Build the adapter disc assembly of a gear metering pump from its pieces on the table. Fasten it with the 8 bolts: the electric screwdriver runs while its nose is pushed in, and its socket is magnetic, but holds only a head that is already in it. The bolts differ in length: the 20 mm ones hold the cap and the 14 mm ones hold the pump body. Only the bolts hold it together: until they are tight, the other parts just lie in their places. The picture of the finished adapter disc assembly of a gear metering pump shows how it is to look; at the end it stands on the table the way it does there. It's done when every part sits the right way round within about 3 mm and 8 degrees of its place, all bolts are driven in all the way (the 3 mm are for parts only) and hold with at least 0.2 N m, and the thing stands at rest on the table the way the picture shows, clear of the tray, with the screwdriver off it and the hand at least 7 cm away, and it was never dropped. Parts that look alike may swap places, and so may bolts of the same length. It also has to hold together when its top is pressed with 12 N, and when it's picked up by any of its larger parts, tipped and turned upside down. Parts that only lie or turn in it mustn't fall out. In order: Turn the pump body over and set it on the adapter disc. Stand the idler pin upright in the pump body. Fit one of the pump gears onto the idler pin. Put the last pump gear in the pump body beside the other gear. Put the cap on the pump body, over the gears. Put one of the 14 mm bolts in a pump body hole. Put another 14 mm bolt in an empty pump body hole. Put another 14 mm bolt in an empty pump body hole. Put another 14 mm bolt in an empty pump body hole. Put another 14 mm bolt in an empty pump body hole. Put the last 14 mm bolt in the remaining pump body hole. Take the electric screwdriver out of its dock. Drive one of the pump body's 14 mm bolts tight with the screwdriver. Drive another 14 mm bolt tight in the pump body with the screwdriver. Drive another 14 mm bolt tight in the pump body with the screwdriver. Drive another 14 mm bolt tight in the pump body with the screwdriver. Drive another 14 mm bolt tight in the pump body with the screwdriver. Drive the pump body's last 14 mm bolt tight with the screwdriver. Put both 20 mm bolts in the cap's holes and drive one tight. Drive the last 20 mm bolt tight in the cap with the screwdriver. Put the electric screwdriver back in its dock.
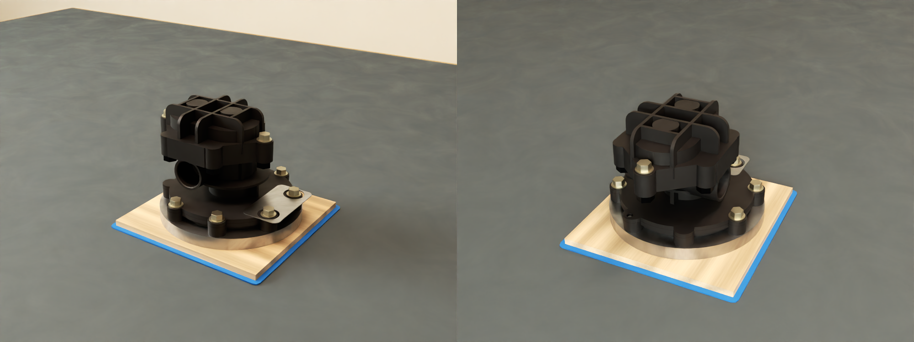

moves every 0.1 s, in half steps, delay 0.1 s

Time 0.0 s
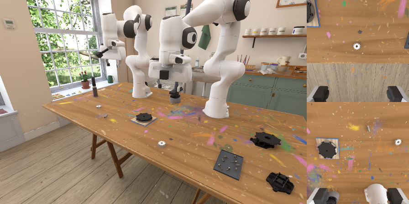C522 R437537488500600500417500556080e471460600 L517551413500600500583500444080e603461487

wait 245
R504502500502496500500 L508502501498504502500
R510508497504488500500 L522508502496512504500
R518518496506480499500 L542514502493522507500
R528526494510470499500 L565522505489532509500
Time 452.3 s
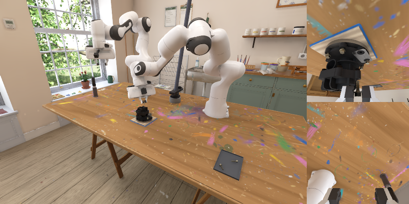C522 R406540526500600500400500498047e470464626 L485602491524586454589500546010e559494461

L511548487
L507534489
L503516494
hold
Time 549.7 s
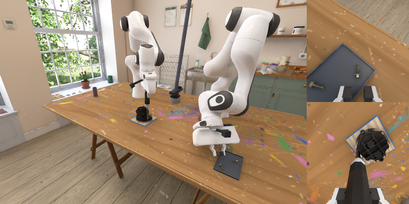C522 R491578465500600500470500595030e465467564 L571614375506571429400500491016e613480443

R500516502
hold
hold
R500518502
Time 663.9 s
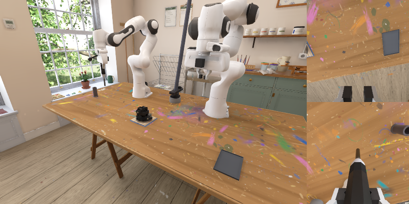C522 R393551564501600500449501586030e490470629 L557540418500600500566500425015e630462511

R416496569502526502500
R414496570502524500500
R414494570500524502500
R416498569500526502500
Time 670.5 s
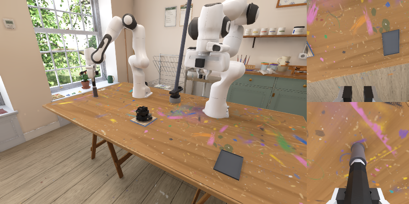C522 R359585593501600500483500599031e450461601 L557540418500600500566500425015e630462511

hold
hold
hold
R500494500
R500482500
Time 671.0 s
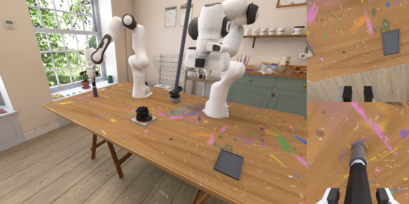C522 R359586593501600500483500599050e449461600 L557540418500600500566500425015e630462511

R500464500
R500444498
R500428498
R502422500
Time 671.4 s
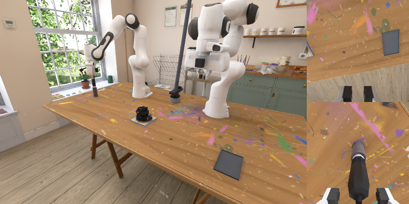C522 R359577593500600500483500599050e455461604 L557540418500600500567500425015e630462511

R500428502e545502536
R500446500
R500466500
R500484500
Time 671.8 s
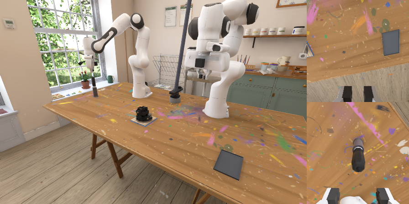C522 R359564593500600500483500599050e464461612 L557540418500600500567500425015e630462511

hold
hold
hold
hold
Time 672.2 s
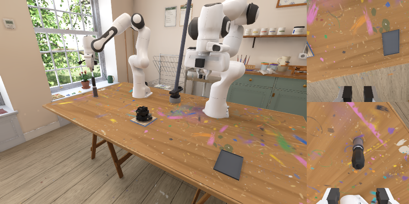C522 R359562593501600500483500599050e465461612 L557540418500600500566500425015e630462511

hold
hold
hold
hold
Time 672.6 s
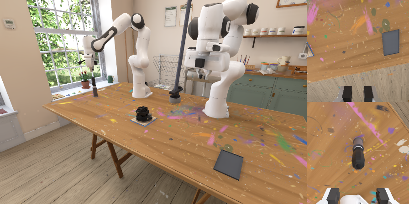C522 R359562593501600500483500599050e465461612 L557540418500600500566500425015e630462511

hold
hold
hold
hold
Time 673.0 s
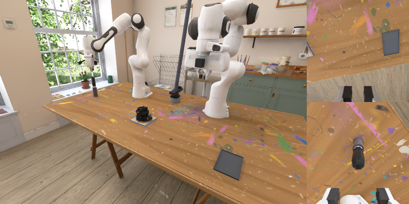C522 R359562593501600500483500599050e465461612 L557540418500600500566500425015e630462511

done
